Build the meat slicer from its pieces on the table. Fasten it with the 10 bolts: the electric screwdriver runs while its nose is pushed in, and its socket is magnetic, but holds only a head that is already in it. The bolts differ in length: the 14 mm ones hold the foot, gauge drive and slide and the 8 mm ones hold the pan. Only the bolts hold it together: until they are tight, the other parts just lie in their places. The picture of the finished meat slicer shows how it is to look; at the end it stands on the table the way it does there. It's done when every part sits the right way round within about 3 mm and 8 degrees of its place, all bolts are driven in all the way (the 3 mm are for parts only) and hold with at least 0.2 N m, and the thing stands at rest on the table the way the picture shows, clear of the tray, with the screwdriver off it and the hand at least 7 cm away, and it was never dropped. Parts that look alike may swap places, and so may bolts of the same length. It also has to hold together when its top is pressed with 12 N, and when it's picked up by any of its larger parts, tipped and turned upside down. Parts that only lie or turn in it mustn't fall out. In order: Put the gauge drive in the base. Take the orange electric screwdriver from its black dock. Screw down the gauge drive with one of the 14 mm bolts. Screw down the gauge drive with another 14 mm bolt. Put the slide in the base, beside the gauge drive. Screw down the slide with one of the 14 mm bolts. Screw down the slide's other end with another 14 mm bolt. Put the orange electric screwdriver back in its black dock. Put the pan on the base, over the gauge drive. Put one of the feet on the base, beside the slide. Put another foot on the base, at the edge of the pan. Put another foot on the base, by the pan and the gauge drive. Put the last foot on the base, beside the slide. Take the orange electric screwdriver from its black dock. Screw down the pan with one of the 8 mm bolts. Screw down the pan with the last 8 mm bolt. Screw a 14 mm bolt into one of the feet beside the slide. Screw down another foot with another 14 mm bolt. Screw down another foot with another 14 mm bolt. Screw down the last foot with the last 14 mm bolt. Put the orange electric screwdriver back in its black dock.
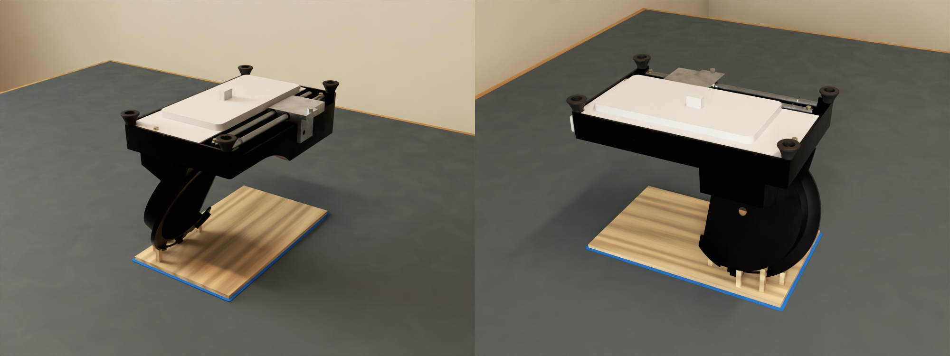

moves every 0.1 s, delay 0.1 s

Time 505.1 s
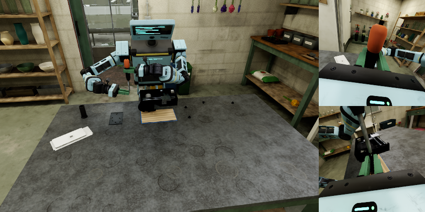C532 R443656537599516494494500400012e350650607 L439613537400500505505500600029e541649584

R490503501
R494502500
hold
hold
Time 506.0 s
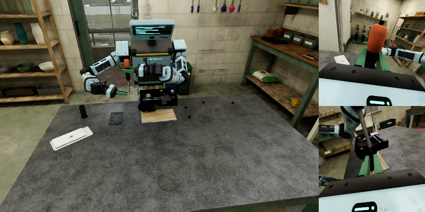C532 R440657538599516494494500400012e349650609 L439613537400500505505500600029e541649584

hold
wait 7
R499500500
hold
hold
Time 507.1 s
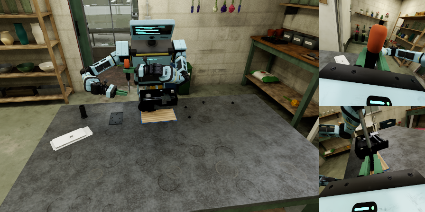C532 R440657538599516494494500400012e349650609 L439613537400500505505500600029e541649584

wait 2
L502499499
L507499497
L514498494
L526496489
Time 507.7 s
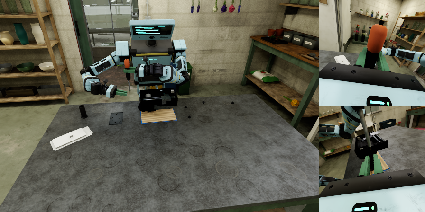C532 R439657538599516494494500400012e349650609 L440613537400500505505500600029e541649584

L534494485
L539494483
L536497484
L530502486
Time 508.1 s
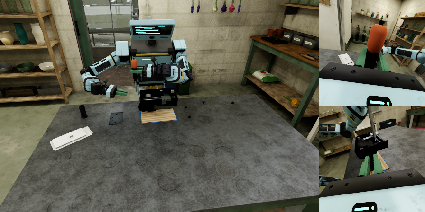C532 R440657538599516494494500400012e349650609 L456611530400500505505500600029e549646584

L520506491
L510511495
L502512498
L500509500
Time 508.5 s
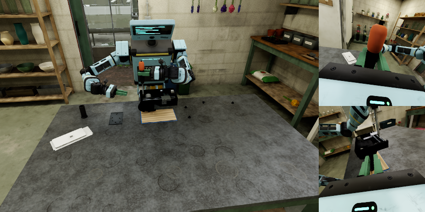C532 R440657538599516494494500400012e349650609 L463614526400500505505500600029e551647584

L500505500
hold
hold
hold
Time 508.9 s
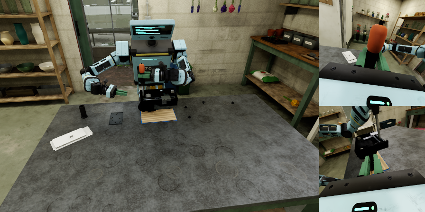C532 R440657538599516494494500400012e349650609 L463617526400500505505500600029e551649585

hold
hold
hold
hold
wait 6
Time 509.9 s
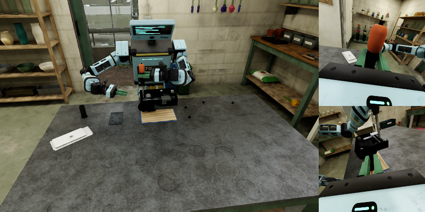C532 R440657538599516494494500400012e349650609 L463616526400500505505500600029e551649585

hold
hold
hold
hold
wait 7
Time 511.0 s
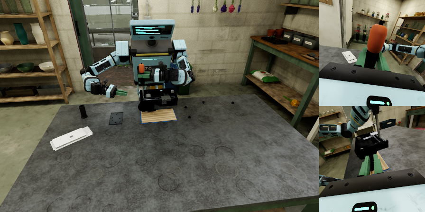C532 R440657538599516494494500400012e349650609 L463616526400500505505500600029e551649585

hold
hold
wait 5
L500501501
L500502501
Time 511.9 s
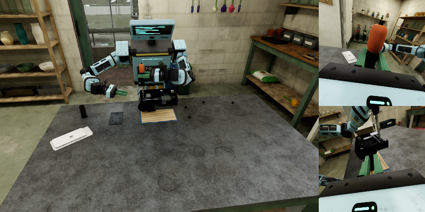C532 R440657538599516494494500400012e349650609 L463617526400500505505500600029e551649585

L500503501
L500504500
L500504500
L500504500
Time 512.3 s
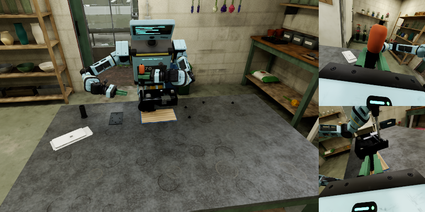C532 R440657538599516494494500400012e349650609 L463618526400500505505500600029e551650585

L500499500
hold
hold
hold
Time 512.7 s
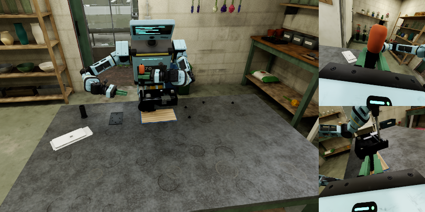C532 R440657538599516494494500400012e349650609 L463618526400500505505500600029e551650585

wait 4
L499500500
L499500499
L500501499
hold
L501500500
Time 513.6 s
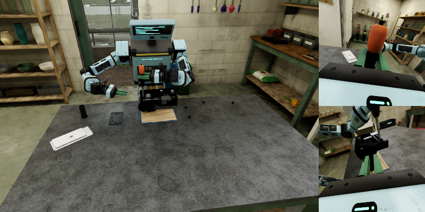C532 R439657538599516494494500400012e349650609 L463618526400500505505500600029e551650585

L501500501
L501501502
hold
L500501501
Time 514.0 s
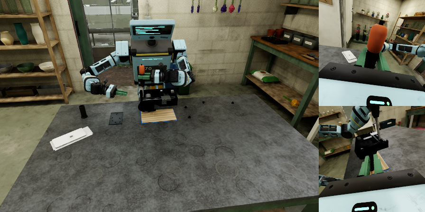C532 R439657538599516494494500400012e349650609 L464619526400500505505500600029e552651585

L499501501
L499501500
L499500499
L499500499
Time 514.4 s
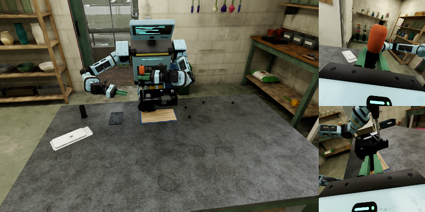C532 R440657538599516494494500400012e349650609 L463619526400500505505501600029e552651585

hold
L500501500
L501501500
hold
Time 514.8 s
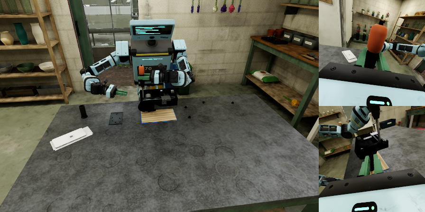C532 R440657538599516494494500400012e349650609 L463620526400500505505500600029e551651585

hold
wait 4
L500500501
L499500501
L499500500
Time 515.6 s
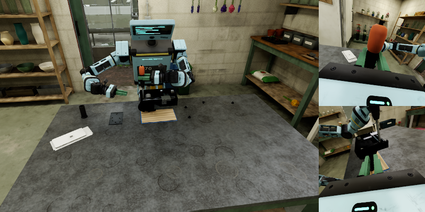C532 R440657538599516494494500400012e349650609 L463620526400500505505500600029e551651585

L500500499
L501501499
hold
L501500500
L502500500
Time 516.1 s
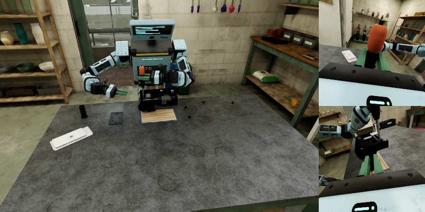C532 R440657538599516494494500400012e349650609 L463620526400500505505500600029e551651585

hold
L501501501
L499500501
L499500501
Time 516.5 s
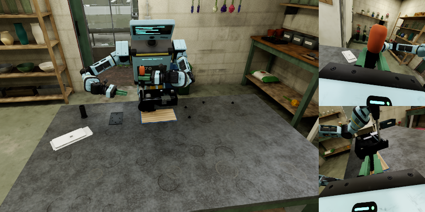C532 R439657538599516494494500400012e349650609 L464620526400499505505500600029e552651586

L499500500
hold
hold
L500500499
hold
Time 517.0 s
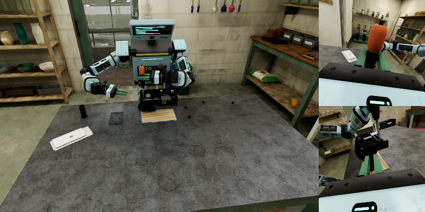C532 R440657538599516494494500400012e349650609 L463620526400500505505500600029e551651586

L501500500
hold
hold
hold
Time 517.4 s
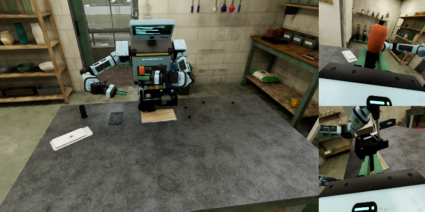C532 R439657538599516494494500400012e349650609 L463620526400500505505500600029e551651586

hold
L500501500
L500503499
L501504499
hold
L500504500
hold
